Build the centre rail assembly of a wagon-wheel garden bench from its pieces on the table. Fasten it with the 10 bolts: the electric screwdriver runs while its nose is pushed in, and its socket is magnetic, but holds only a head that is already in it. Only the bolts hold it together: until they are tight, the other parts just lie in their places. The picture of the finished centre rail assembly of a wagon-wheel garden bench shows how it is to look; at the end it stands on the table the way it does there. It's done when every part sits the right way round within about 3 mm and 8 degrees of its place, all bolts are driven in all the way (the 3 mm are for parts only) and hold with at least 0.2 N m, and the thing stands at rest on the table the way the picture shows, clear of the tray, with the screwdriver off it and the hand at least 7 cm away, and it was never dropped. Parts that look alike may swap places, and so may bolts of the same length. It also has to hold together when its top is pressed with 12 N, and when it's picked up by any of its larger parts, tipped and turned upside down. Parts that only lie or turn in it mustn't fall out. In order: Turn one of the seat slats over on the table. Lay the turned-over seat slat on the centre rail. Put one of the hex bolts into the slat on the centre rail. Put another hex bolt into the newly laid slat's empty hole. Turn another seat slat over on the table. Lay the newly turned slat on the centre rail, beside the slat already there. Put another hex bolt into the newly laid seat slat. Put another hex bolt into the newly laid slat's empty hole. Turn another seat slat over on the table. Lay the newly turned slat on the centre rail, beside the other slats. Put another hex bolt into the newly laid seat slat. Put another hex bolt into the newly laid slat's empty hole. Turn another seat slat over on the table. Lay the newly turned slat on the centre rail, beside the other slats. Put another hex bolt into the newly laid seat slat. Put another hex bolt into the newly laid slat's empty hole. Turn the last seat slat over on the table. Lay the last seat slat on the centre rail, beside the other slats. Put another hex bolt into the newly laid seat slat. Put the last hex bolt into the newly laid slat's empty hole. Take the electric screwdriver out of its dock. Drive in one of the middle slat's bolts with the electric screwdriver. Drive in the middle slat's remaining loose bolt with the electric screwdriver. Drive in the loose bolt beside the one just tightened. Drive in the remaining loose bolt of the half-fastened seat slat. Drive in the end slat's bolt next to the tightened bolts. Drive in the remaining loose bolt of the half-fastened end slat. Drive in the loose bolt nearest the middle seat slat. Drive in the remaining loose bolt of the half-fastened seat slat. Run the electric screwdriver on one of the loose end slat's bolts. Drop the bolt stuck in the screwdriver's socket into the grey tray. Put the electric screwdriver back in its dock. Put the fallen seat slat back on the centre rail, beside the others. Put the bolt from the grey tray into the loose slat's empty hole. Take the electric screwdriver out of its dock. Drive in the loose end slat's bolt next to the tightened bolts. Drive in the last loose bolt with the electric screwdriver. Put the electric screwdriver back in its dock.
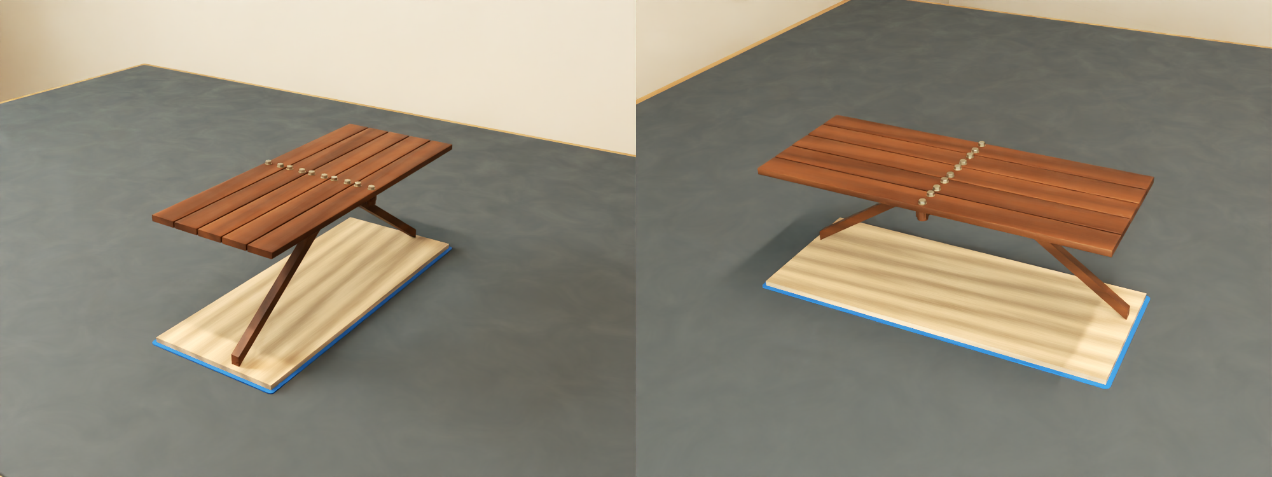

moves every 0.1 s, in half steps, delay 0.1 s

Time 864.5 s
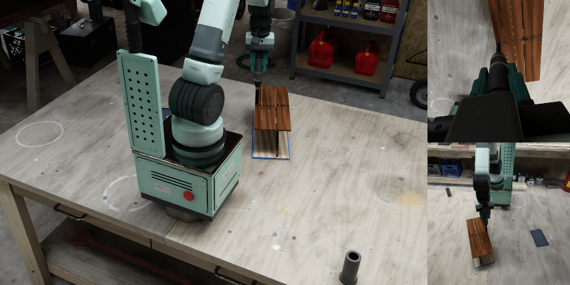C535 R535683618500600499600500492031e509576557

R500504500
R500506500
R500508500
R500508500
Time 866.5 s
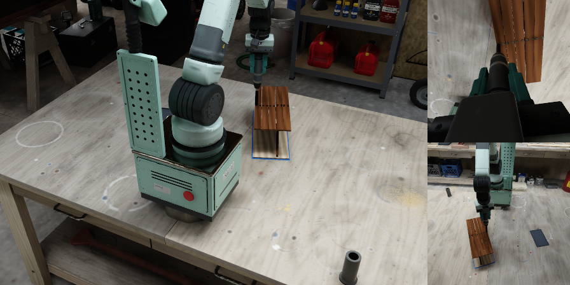C535 R535684617500600499600500492031e509576558

hold
hold
hold
hold
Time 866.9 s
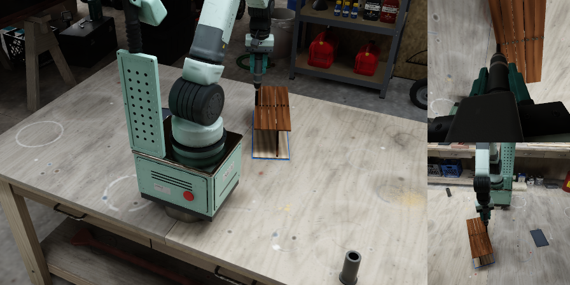C535 R535685618500600499600500492031e509577558

hold
hold
hold
hold
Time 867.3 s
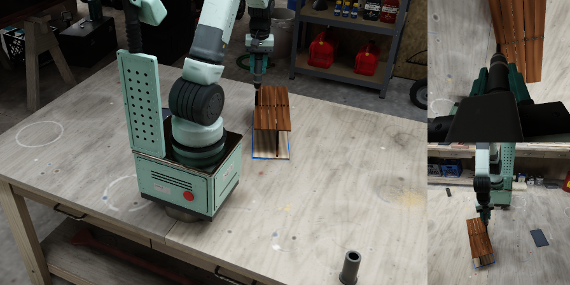C535 R535685618500600499600500492031e509577558

hold
R500508498
hold
hold
